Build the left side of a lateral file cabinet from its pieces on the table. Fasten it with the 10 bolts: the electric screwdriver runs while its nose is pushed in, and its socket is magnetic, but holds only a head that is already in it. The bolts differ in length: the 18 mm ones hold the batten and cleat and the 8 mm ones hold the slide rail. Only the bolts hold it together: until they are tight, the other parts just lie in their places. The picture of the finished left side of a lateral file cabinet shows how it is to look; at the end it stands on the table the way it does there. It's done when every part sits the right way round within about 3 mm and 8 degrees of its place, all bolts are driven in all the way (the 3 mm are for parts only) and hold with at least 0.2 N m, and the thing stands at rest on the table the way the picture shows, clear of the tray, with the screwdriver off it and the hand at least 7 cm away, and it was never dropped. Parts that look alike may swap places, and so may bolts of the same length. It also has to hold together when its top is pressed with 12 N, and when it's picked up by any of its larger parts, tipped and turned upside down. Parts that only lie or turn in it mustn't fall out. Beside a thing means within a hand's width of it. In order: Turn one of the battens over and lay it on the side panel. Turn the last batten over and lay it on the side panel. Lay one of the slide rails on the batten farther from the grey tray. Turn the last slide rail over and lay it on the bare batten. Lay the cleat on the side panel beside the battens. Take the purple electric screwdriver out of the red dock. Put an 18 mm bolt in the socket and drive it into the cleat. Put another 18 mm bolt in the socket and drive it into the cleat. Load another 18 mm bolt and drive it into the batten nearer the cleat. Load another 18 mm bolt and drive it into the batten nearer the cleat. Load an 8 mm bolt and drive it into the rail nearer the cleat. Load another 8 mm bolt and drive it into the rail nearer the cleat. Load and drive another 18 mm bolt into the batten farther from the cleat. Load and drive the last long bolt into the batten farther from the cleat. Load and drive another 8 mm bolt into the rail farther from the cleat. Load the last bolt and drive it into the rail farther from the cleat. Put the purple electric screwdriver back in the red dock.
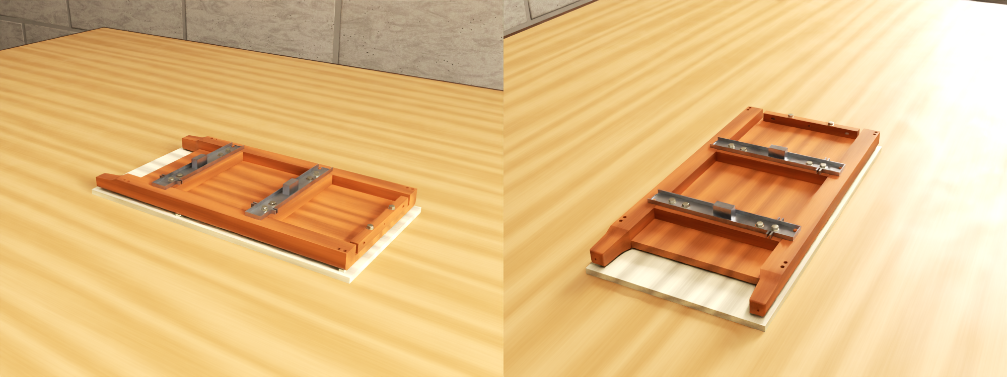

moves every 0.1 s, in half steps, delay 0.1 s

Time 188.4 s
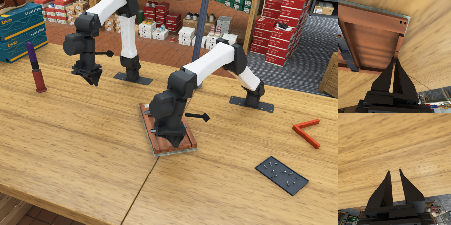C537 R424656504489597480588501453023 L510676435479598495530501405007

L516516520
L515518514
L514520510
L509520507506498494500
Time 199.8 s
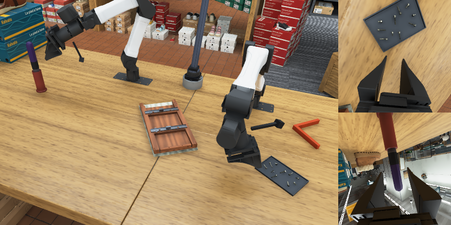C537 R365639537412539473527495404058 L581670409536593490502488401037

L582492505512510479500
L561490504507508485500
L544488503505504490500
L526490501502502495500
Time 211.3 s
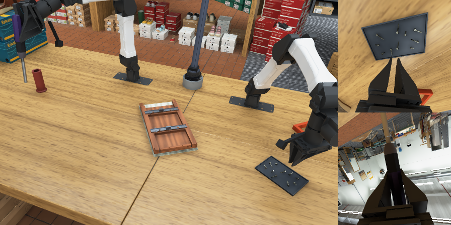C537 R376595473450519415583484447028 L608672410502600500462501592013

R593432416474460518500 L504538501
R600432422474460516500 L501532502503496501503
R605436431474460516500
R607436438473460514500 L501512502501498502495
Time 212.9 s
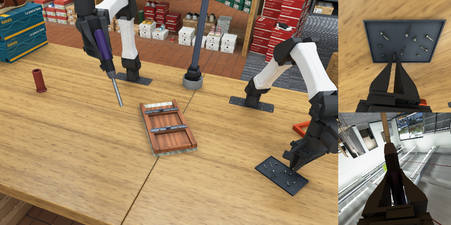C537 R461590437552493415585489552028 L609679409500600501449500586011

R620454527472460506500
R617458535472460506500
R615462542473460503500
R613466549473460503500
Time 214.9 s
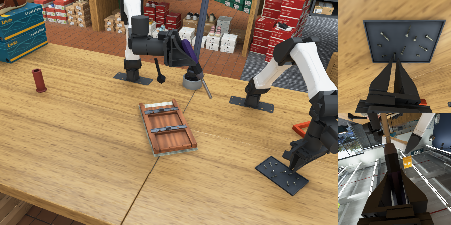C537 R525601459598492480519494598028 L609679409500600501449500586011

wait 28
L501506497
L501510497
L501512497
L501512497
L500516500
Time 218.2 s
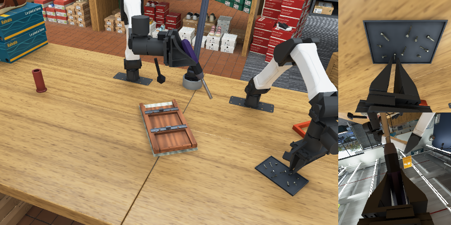C537 R525601459598492480519494598028 L609680409500600500449500586011

L500518500
hold
hold
hold
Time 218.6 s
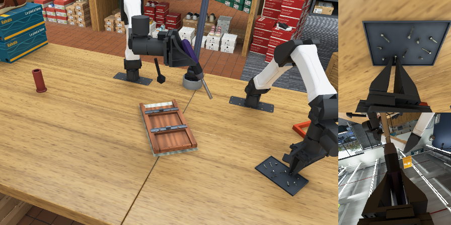C537 R525601459598492480519494598028 L609682409501600501450500586011

L501506502
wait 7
L501508502
L501512502501498502489
hold
hold
hold
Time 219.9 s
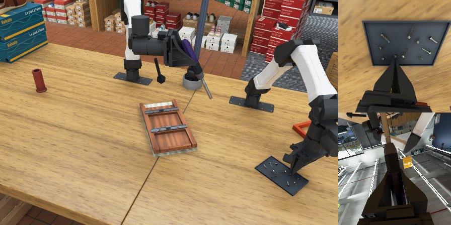C537 R525601459598492480519494598028 L609682409499600500449499586001

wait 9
L501502502
L499480503500500500500
L486460507500502506500
L453450511496510518500
L418452514492518531500
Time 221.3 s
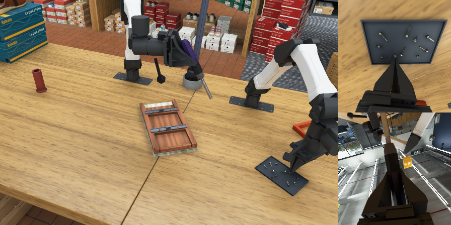C537 R525601459598492480519494598028 L608679410498600502450497586001

L395462523490522538500
L389472535493524541500
L390476544496524542500
L396474548494522543500
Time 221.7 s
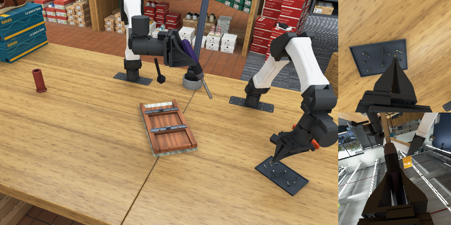C537 R525601459598492480519494598028 L590672415474597499463491593001

L398468553493522545500
L402462558493522545500
L407458561493522545500
L411456566492522548500
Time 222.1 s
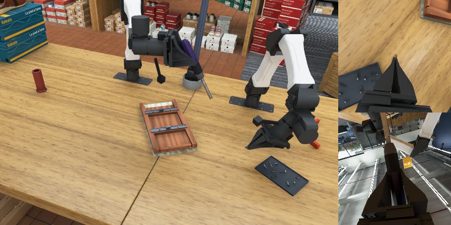C537 R525601459598492480519494598028 L569667425447585503481485597001

L421454569492522548500
L428450572492520550500
L436446576492518550500
L445446573493516547500
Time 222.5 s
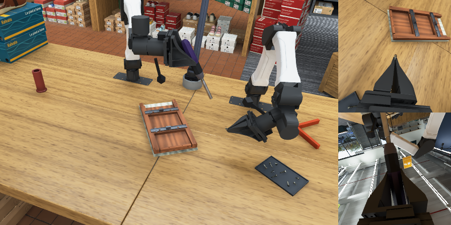C537 R525601459598492480519494598028 L553658439423563509501487599001

L458452562495514540500
L470458547496510529500
L477462531496506518500
L481462519
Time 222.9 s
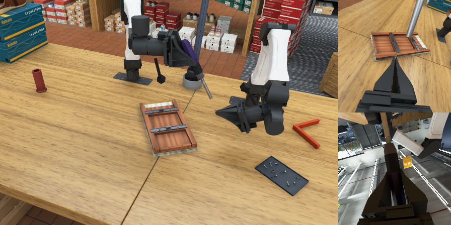C537 R525601459598492480519494598028 L545649451410540515513491599001

L484466510
L489472504497500503500
hold
L498492501
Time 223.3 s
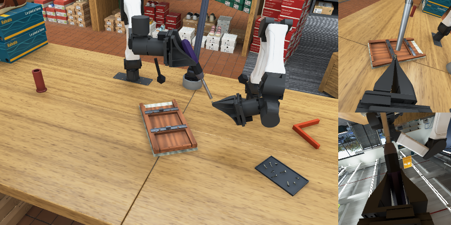C537 R525601459598492480519494598028 L542643454408537516515493599001

L498494501
hold
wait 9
L498492501
L497488503
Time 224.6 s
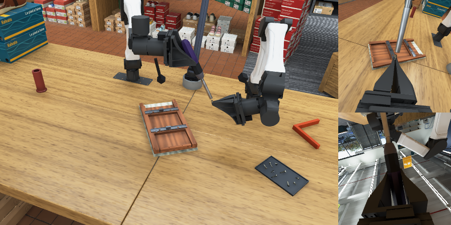C537 R525601459598492480519494598028 L541642454408537516514494599001

L497488503
L498488501
L500488500500500500500
L500486500
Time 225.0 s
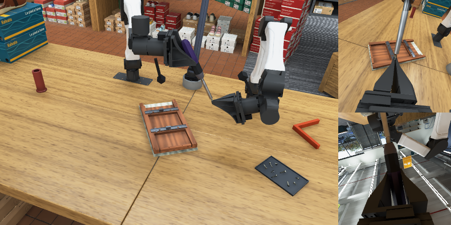C537 R525601459598492480519494598028 L541641454408537516514494599001

L496488501
L494492500
L493490498
L492490501
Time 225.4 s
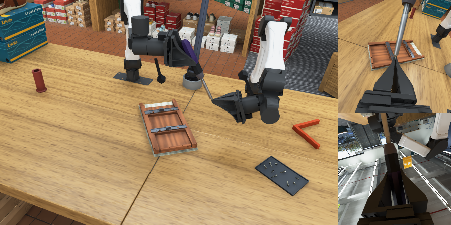C537 R525601459598492480519494598028 L541640454408537516514492599001

L490488501
L490488501
R504476505489500498500 L492488503496502499500
R506482506492498496500 L495488504494502494500
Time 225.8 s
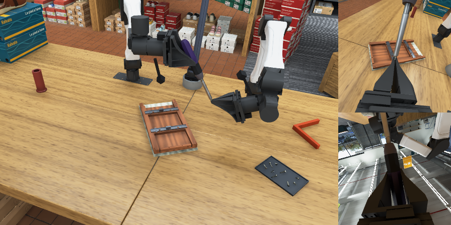C537 R525601458598492480520495598028 L540640454409538515513493599001

R508484506493498498500 L494486502494502489500
R508484506493498498500 L494482502495502487500
L496480501495502485500
R508478506490498497500 L498480501495502485500
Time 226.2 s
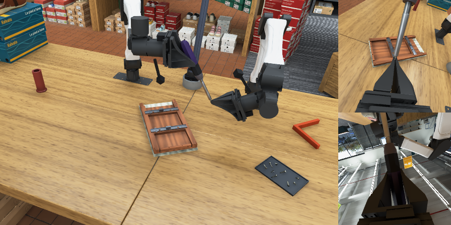C537 R525602458598493480520494598028 L540641454413547515513493599001

L498482501495502491500
L496482501
R506480506
hold
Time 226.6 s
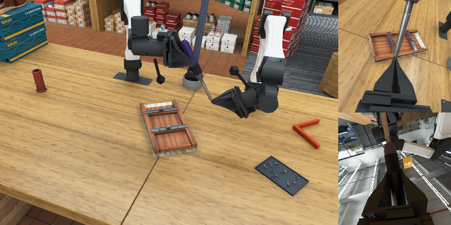C537 R525601458598492480520494598028 L541640454418556514513493599001

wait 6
R508480506493500498500
R508482506499508496500 L494478502498502507500
R511482507504516494500 L492474503497502510500
R510482505509526495500
R510480505513530493500
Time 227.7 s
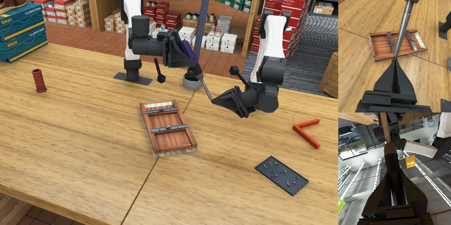C537 R525601458596492474525490596028 L541640454418556514513493599001

R510480505514532493500 L492474503
R510478505514534491500
R511476507514534491500
R511474507514532491500
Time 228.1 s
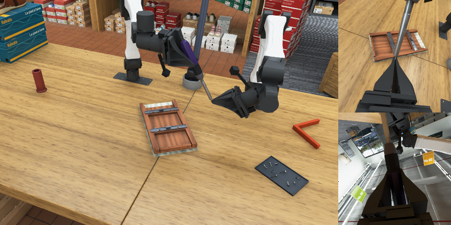C537 R525601458587495451546477586028 L541640454418556514512493599001

R511474507514532491500
R513472506513532489500
R513472506513532489500
R512472504512530487500
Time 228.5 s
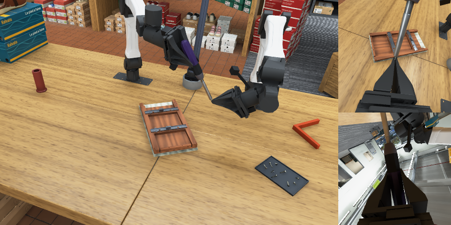C537 R525600457572501430565464567028 L541640454419556514512493599001

R512472504512528487500
R510468505509522488500 L491472503
R513468506501510491500
R511460507493502492500 L492476503497502510500
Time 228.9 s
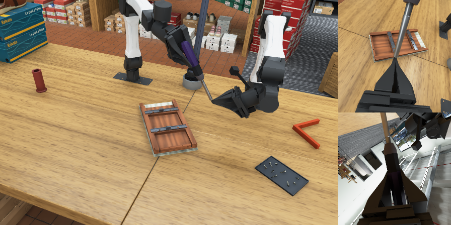C537 R525601456555509417576455546028 L541641454419557514512493599000

R503440503485500488500 L496486501498502505500
R496420499480502486500 L498494501500500500500
R496404499475502483500 L500502500501500497500
R496394501471502483500 L504504499501500496500
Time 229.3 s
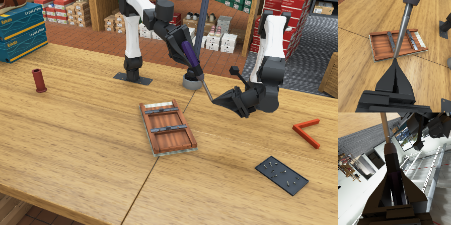C537 R524601456552509415578454543028 L541641454419557514512493599000

L503504501
R497396503
hold
hold
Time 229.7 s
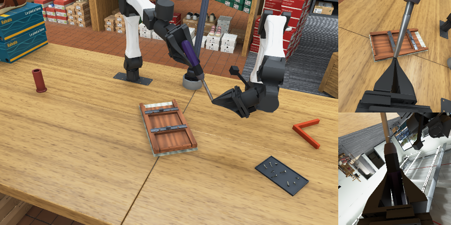C537 R524600456552509415578454543028 L542641453419558514512494599001

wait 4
R496398501 L501506502
R499416503476500485500 L499500503500500500500
R498430501481500488500 L496494501499500503514
R503434503481500490500 L496492501499502503513
hold
L498494501499500503500
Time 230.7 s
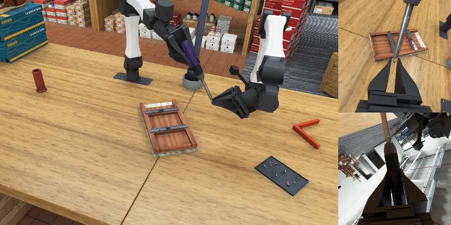C537 R525601456552510415578454543028 L541640454419557514513494599014

R500430500
hold
hold
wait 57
L515488499
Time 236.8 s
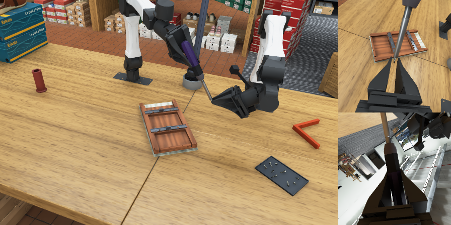C537 R525601456552510415578454542028 L541640454419556514513494599014

L534476494500500500500
R498440484481502494500 L525488480489512493500
R492452460482506504500 L498516465473526484500
R484468438485510516500 L469546454460536478500
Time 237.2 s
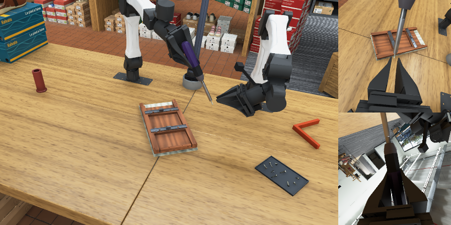C537 R524602454551511415579456542028 L545638451421560515518499598014

R471484419485514524500 L446562451455542476500
R461496410487514530500 L431568455454542478500
R459504409490514531500 L424568455455540480500
R461500416489512527500 L424566459457536481500
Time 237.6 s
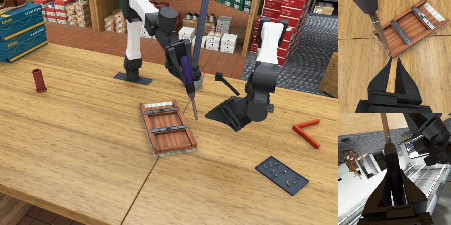C537 R518612440541526412590475535028 L534650442435575514545522586014

R468494429487508524500 L430560464462530484503
R475484447486506515500 L444554475473524489500
R481478464485504505500 L460550484481516494493
R486472478482502498500 L476552492488510496500
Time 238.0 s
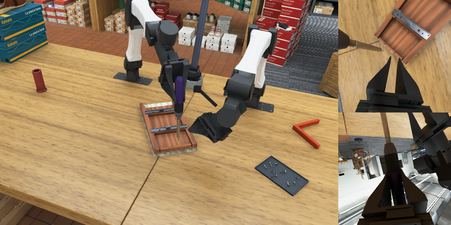C537 R511623430530537412595492529028 L522661436445583508563535570017

R486468486479500495500 L490552497495504498500
R492462488 L498550501
R497450491481500494500 L501544504
L501530502
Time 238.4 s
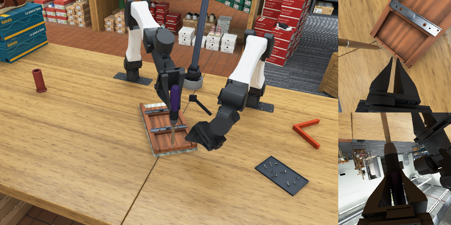C537 R509629429529539413595493529028 L519670436446584506565537567010

L501516502501500497503
hold
hold
hold
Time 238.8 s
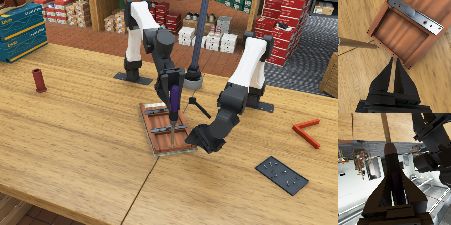C537 R509629429529539413595493529028 L520671436446584506565537567010

L501508502502500499496
hold
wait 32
L499510503
L497512503
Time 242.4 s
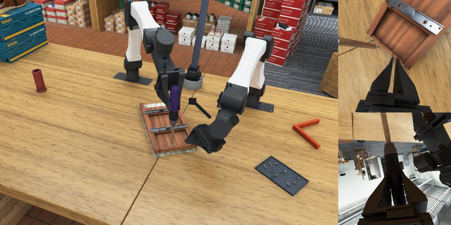C537 R509629429529539413595493529028 L520672436446584506565537567009

L499512503
L499512503
L499514503
R500430489 L501516504501500497500
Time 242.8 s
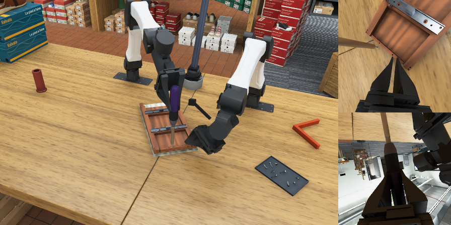C537 R509629429529539413595493529028 L519673436446584506565537567009

R495432493 L506520504501500496500
R492436494 L508522506502500493500
R490436495 L512530509503500490500
R492436494 L516540509503500486500
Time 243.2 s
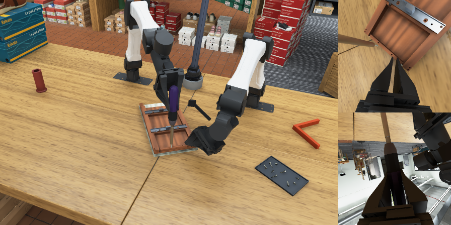C537 R507630430529539413595493529028 L520674436446584506565537567008

R495436493 L519548512505500483500
R501436491 L523550511
R502436489 L522550513505500483500
R502438489
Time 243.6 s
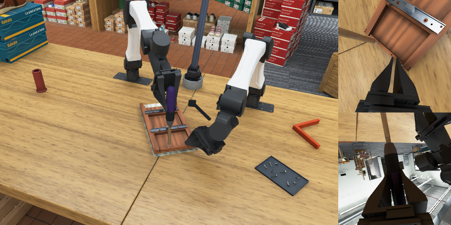C537 R506631431529538412595493529028 L520674435447584506565536567008

R502438489
hold
hold
hold
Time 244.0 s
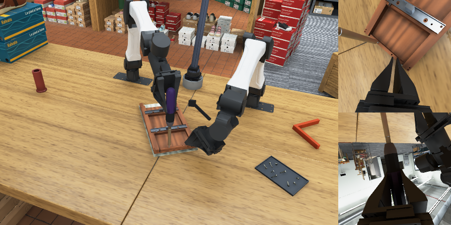C537 R506633431529538412595493529028 L520674436447584506565537567008

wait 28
R502432489
hold
R502434487
R502434487
R502434489
R504436488
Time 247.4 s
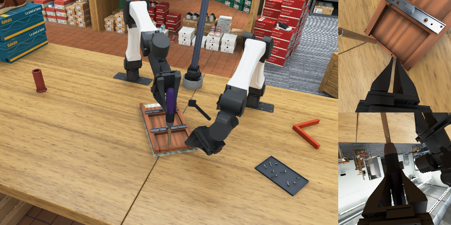C537 R506633431529538412595493529028 L520674436446584506565537567008

hold
hold
R502432487
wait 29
R503434486
R501454491485500495500
R496488499496500499500
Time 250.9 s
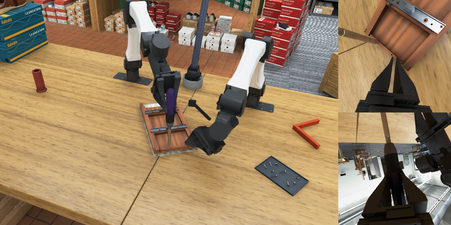C537 R506633431529538412595493529028 L520674436446584506565537567008

R493520511506500504500
R489552523518500508500
R481588536530500513500
R478622550542500517500
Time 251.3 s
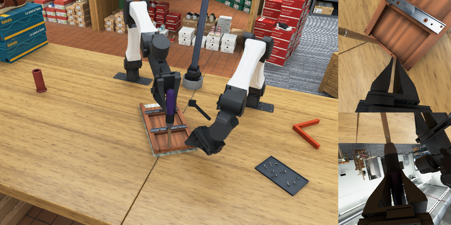C537 R506635431529539413595493529028 L520674436446584506565537567008

R474646563550500520500
R470662570556500525500
R469668573557500524500
hold
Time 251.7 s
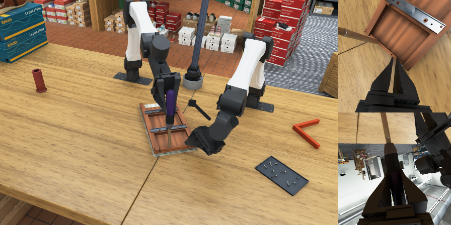C537 R506636432530540413595493530028 L520674436446584506565537567008

hold
R467664573560500525500
hold
hold
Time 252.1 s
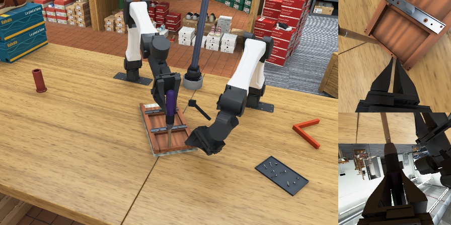C537 R506636432530540413595493530028 L520674436446584506565537567008

hold
R467664573 L524552513506500481500
hold
hold
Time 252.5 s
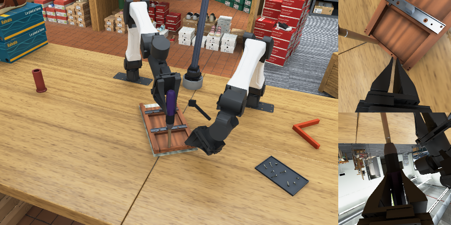C537 R506636432530540413595493530028 L520674436447584506565537567008

hold
R467666573
hold
R467666573
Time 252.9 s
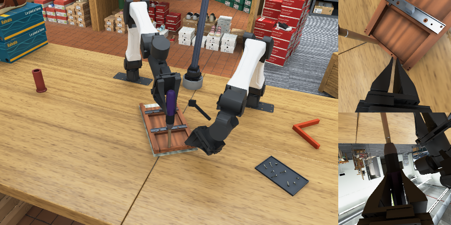C537 R506636432530540413595493530028 L520674436446584506565537567008

hold
R465666574
hold
R467668573
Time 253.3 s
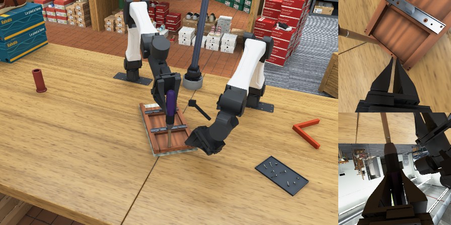C537 R506636432530540413595493530028 L520674436446584506565537567008

hold
hold
hold
R467668573
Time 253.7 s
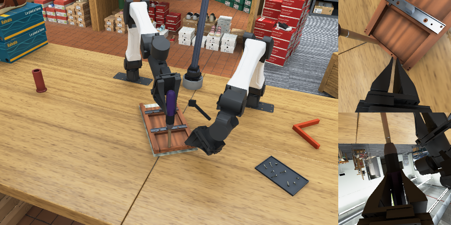C537 R506636432530540413595493530028 L520674436446584506565537567008

hold
R467666575
hold
R462666573
